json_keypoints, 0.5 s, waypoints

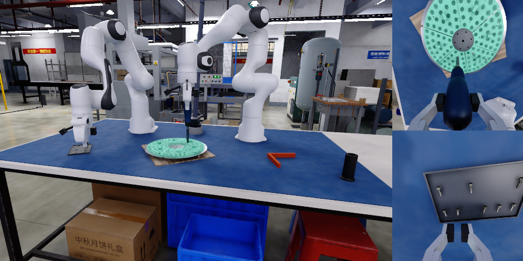R 501 -435 41, 0 0 -100, -89 -45 0, 10. L 392 52 231, 0 1 -100, -97 -25 0, 36. Camera 1406 326 380, -95 -21 -24, -22 97 1
{"right": {"points": [501.4, -434.8, 161.4, 514.8, -428.5, 41.4, 488.1, -441.8, 41.4]}, "left": {"points": [391.6, 51.5, 351.4, 364.7, 45.4, 231.3, 419.1, 59.5, 231.6]}}

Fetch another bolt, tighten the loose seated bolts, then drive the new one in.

{"right": {"points": [499.7, -433.9, 143.5, 512.6, -426.5, 23.5, 486.9, -441.9, 23.5]}, "left": {"points": [391.7, 51.3, 343.7, 369.4, 46.4, 223.6, 414.5, 58.1, 223.8]}}
